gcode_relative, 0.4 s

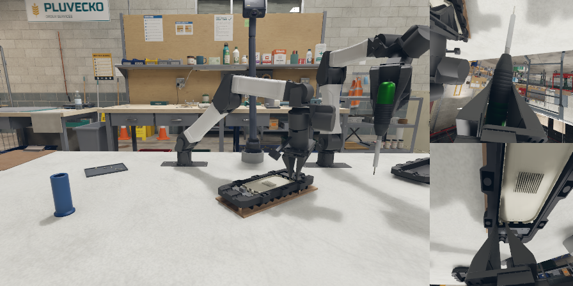R 333 82 55, -21 15 -97, -60 -80 1, 17. L 405 275 254, 61 -56 -57, 68 73 0, 35. Camera 1019 -143 312, -97 -3 -22, -3 100 0

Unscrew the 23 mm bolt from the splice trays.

T1 G91 G1 X0.0 Y0.0 Z0.0 A0.0 B0.0 C0.0 S16.7
T2 G91 G1 X0.0 Y0.0 Z0.0 A0.0 B0.0 C0.0 S24.9
